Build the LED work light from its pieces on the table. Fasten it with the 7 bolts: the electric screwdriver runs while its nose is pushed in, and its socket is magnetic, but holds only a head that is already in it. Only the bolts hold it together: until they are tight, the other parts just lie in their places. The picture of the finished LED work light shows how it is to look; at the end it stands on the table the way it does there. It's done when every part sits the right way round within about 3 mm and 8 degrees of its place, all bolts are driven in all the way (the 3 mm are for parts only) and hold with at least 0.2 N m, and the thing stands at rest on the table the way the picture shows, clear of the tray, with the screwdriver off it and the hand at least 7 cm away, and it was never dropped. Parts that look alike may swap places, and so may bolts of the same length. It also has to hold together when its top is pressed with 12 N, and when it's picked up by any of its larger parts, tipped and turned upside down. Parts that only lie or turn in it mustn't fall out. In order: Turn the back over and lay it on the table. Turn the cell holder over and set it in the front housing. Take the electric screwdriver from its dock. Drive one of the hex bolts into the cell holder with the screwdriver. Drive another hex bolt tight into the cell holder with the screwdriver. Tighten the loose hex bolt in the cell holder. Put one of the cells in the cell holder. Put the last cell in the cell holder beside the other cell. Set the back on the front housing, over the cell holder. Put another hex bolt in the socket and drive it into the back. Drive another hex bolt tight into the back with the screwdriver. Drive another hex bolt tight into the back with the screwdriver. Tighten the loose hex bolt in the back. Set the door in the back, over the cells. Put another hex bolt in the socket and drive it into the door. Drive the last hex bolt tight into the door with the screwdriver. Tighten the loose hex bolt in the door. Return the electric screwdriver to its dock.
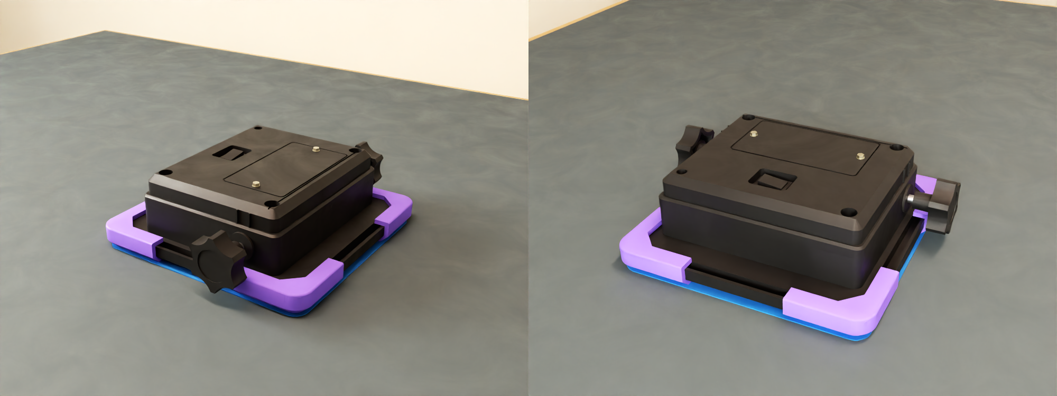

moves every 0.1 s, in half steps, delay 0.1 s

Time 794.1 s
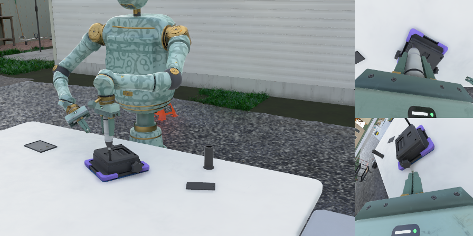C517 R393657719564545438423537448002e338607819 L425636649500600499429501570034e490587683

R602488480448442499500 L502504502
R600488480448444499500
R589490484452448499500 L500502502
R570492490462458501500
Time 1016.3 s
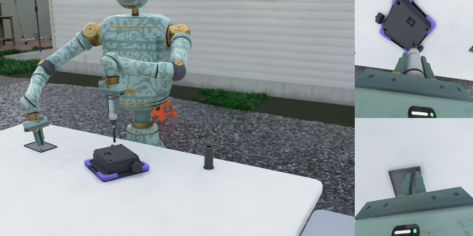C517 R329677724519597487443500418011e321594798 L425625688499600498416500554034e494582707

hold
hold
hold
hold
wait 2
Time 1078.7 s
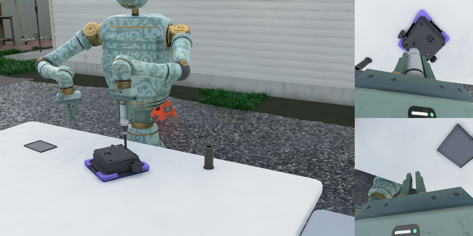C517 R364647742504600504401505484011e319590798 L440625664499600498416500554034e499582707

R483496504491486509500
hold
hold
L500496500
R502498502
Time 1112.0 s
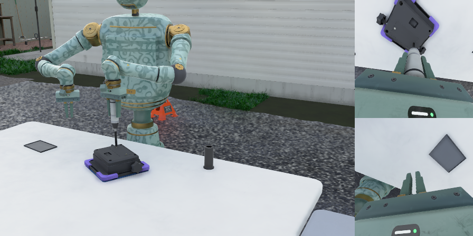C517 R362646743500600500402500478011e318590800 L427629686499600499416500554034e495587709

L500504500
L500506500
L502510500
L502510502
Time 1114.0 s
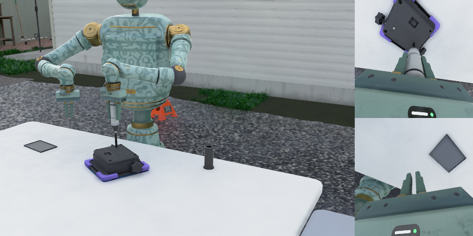C517 R362646743500600500402500478011e318590800 L427631686500600499416500554034e494588710

hold
hold
hold
hold
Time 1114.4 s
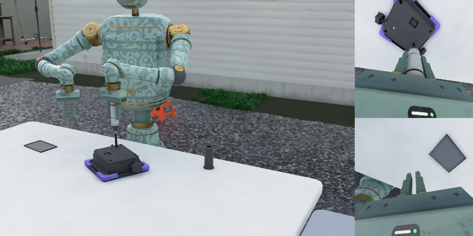C517 R362646743500600500402500478011e318590800 L427631686500600499416500554034e494588710

hold
hold
hold
hold
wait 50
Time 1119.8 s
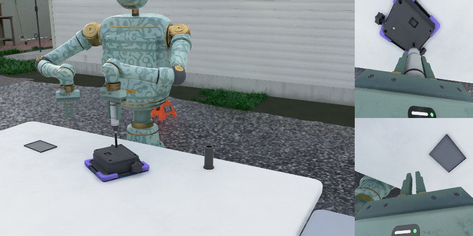C517 R362646743500600500402500478011e318590800 L427631686500600499416501554034e494588710

hold
hold
hold
hold
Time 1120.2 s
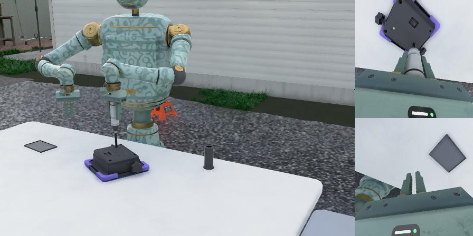C517 R362646743500600500402500478011e318590800 L427631686500600499416501554034e494588710

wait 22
L500504502
L502496502
L502482500
L504462499
L517442496
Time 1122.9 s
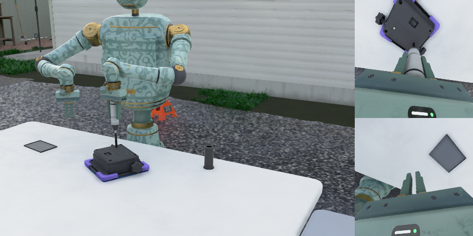C517 R362646742500600500402500478011e318591800 L427629686499600499416500554034e495586709

L551450495
L582466491e577486497
L599480487
L600488490
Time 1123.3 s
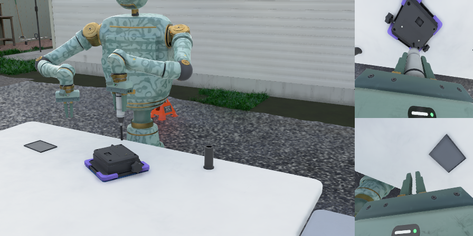C517 R362646743500600500402500478011e318590800 L439620684499600498416500554034e509582707

L600490492
L602490492e588496522
L606492491
L609494489
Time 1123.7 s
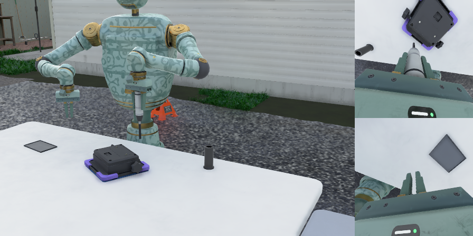C517 R362646743500600500402500478011e318590800 L460619682499600499416500554034e527581712

L607492485
L605488482e571490538
L603488484
L603490486
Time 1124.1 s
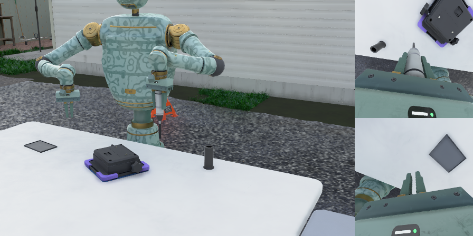C517 R362646743500600500402500478011e318590800 L482617678499600499416500554034e543578719

L601490486
L601488486
L603490486
L603492486
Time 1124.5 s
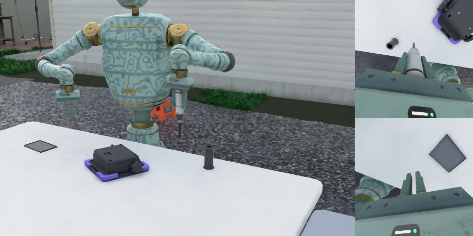C517 R362646743500600500402500478011e318590800 L503616675499600499416500554034e555573728

L601492486e539482538
L595494487
L580504489
L562514492
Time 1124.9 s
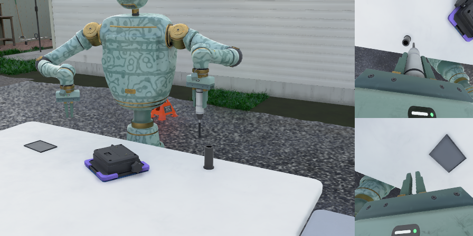C517 R362646743500600500402500478011e318590800 L524615672499600499416500554034e562570735

L533524496
L510524497
L498514500
L498502502
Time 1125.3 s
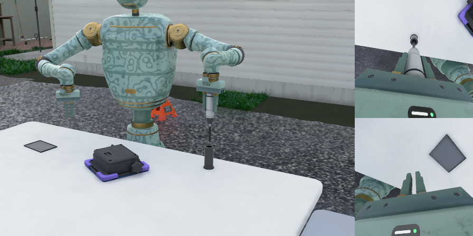C517 R362646743500600500402500478011e318590800 L530620671499600499416500554034e563571736

hold
hold
hold
hold
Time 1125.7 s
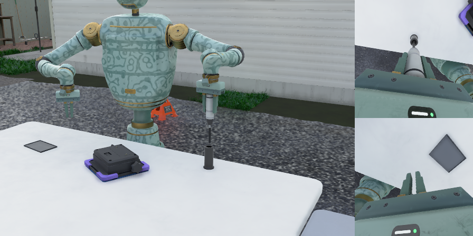C517 R362646743500600500402500478011e318590800 L530620671499600499416500554034e563571736

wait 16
L500500502
L500514502
L500532502
L498548502
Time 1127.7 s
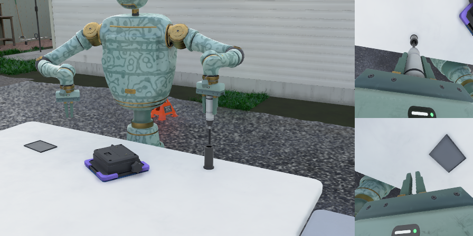C517 R362646743500600500402500478011e318590800 L530624671499600499416500554034e562572737

L497558504
L498562502
L498562500
L498550498
